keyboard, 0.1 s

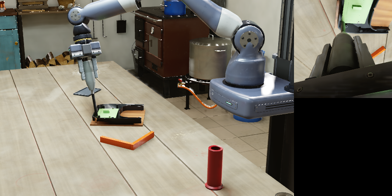R -216 437 1654, 17 94 -30, 93 -6 36, 37. Base. Camera 604, 0 30 95, 100 1 0

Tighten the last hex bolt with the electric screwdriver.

> d3 r1 s4 i2 j1 x10
